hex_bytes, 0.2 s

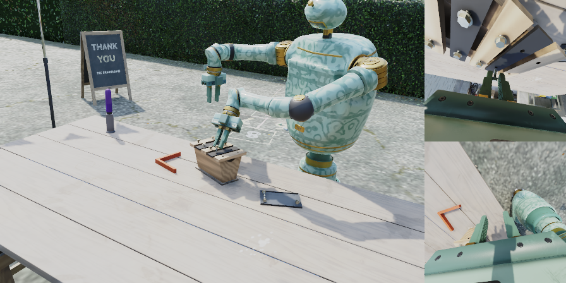R 23 456 1648, 0 100 0, 78 0 63, 34. L 47 543 1309, -33 77 -55, 86 0 -52, 14. Base. Camera 692, 2 38 93, 100 -4 0

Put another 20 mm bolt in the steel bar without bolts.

800800800800800800B1D8067F980D7D47F1826FF2800800800
